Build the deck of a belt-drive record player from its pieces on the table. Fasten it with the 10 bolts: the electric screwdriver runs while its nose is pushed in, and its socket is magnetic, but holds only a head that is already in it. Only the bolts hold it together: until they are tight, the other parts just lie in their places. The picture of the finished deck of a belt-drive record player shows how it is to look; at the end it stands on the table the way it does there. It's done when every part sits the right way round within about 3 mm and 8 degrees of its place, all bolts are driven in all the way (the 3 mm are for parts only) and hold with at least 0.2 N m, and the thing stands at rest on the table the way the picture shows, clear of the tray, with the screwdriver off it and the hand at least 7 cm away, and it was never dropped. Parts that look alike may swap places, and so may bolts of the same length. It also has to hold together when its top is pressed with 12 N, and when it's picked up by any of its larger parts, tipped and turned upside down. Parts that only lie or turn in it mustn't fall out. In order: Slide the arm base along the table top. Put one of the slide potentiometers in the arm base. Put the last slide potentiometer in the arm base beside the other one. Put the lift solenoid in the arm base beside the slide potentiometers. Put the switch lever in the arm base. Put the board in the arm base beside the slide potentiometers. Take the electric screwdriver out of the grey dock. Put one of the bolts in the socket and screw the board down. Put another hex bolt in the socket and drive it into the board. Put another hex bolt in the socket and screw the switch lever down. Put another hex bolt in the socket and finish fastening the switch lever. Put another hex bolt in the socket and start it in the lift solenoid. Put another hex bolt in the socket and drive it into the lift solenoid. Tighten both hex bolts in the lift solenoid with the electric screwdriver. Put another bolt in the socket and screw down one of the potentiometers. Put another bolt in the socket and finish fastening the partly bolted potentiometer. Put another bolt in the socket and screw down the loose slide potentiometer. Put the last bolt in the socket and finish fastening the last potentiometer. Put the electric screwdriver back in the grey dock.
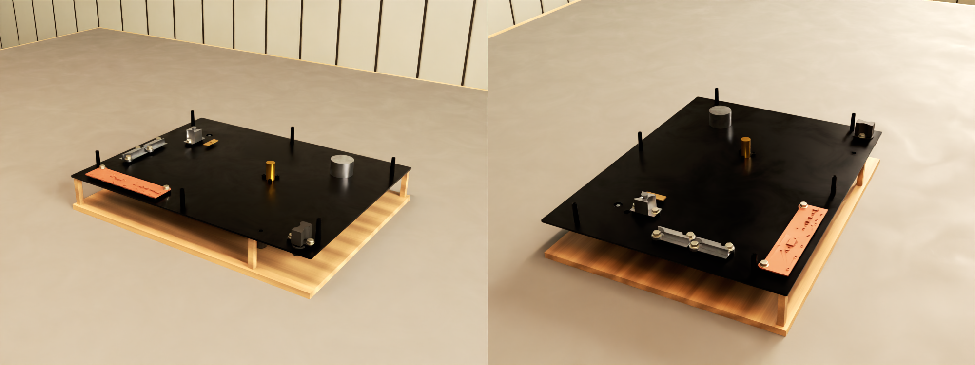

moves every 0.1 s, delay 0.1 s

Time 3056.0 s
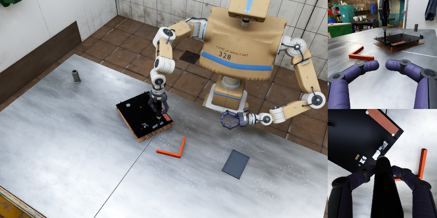C548 R495774493501600497592498460022t500483645i500521646e502698546 L578788488400503501501500600009t500513630i500487631e698765503

R500505504
R500499504e504497498
R499498507499500499500
R498498511495500498500
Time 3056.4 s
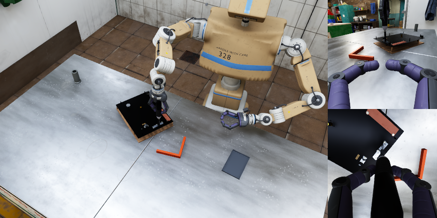C548 R495773494501600497592497460022t500483645i500521646e500696547 L577788488400503501501500600009t500513630i500487631e698765503

R498498511495500498500e478497519
R499496508
R501495502502500500500
R502493498504500501500e518494486
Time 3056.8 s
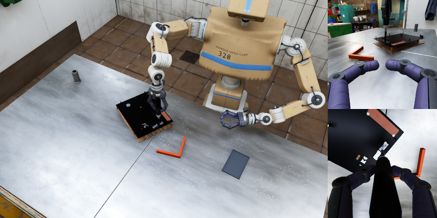C548 R494773496503600493592494461022t500482645i500521646e495695552 L577788488400503501501500600009t500513630i500487631e699765503

R503492497504500501500
R503493497504500502500
R503496498
R502497499502500501500
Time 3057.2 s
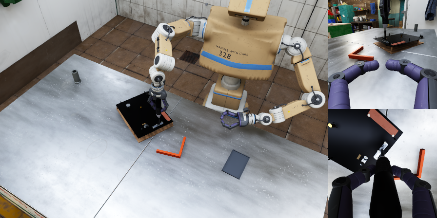C548 R495771494502600498592498460022t500482645i500521646e503693547 L577788488400503501501500600009t500513630i500487631e698764503

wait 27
Rt500529485
hold
hold
hold
hold
hold
hold
hold
hold
hold
hold
hold
hold
R501495502e504496500
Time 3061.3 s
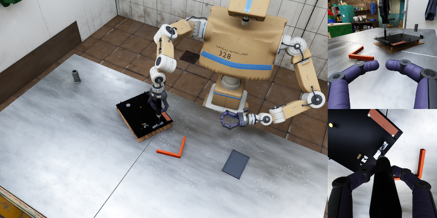C548 R495771494501600499592498460022t500482645i500521646e504694545 L577788488400503501501500600009t500513630i500487631e698764503

R501491502
R501489502
R501490503
R500493503e504496501
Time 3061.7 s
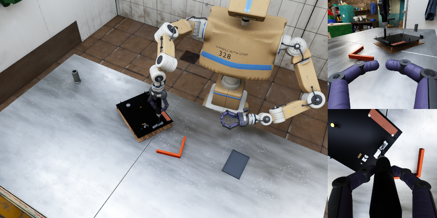C548 R495768493501600499592498460022t500482645i500521646e505691546 L577788488400503501501500600009t500513630i500487631e698764503

hold
R501497502
hold
hold
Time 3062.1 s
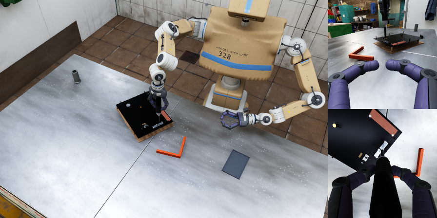C548 R495767494501600499592498460022t500482645i500521646e506690546 L577788488400503501501500600009t500513630i500487631e698765503

hold
hold
hold
hold
hold
hold
hold
hold
hold
hold
hold
hold
hold
hold
hold
hold
hold
hold
hold
hold
hold
hold
hold
hold
hold
hold
hold
hold
hold
hold
hold
hold
hold
hold
hold
hold
hold
hold
hold
hold
hold
hold
hold
hold
hold
hold
hold
hold
hold
hold
hold
hold
hold
hold
hold
hold
hold
hold
hold
hold
hold
hold
hold
hold
hold
hold
hold
hold
hold
hold
hold
hold
hold
hold
hold
hold
hold
hold
hold
hold
hold
hold
hold
hold
hold
hold
hold
hold
hold
hold
hold
hold
hold
hold
hold
hold
hold
hold
hold
hold
hold
hold
hold
hold
hold
hold
hold
hold
hold
hold
hold
hold
hold
hold
hold
hold
hold
hold
hold
hold
Ri500460478
hold
hold
hold
hold
hold
hold
hold
hold
hold
hold
hold
hold
hold
hold
hold
hold
hold
hold
hold
hold
hold
hold
hold
hold
hold
hold
hold
hold
hold
hold
hold
hold
hold
hold
hold
hold
hold
hold
hold
hold
hold
hold
hold
hold
hold
hold
hold
hold
hold
hold
hold
hold
hold
hold
hold
hold
hold
hold
hold
Rt500529484
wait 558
Ri500460479
hold
hold
hold
hold
hold
hold
hold
hold
hold
hold
hold
hold
hold
hold
hold
hold
hold
hold
hold
hold
hold
hold
hold
hold
hold
hold
hold
hold
hold
Ri500460478
hold
hold
hold
hold
hold
hold
hold
hold
hold
hold
hold
hold
hold
hold
hold
hold
hold
hold
hold
hold
hold
hold
hold
hold
hold
hold
hold
hold
hold
hold
hold
hold
hold
hold
hold
hold
hold
hold
R501497502
R501492502
R501489501499500500500
